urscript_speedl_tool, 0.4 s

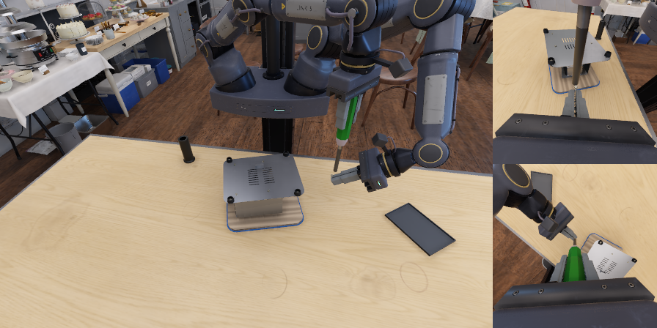R 201 330 502, 0 100 0, -80 0 -60, 27. L 208 523 503, -81 54 21, 26 0 97, 2. Camera 657, -6 66 75, 100 8 0

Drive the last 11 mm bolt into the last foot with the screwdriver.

speedl(in_tool([-0.010, 0.004, 0.016, 0.00, 0.00, 0.00]), a=5) # right
rq_move(255) # right
speedl(in_tool([0.000, 0.000, 0.000, 0.00, 0.00, 0.00]), a=5) # left
rq_move(254) # left
